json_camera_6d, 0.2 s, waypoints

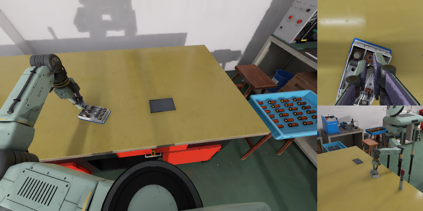R -415 -3 659, 1 62 78, -10 -78 62, 9. Base. Camera 585, 0 -63 -77
{"arm": {"position": [-0.415, -0.003, 0.659], "rotation": [-0.995, 0.086, -0.059, -0.104, -0.777, 0.621], "gripper": 0.009}, "base": [0.000, 0.000, 0.000]}

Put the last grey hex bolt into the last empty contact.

{"arm": {"position": [-0.420, 0.007, 0.669], "rotation": [-0.993, 0.093, -0.075, -0.120, -0.776, 0.620], "gripper": 0.007}, "base": [0.000, 0.000, 0.000]}
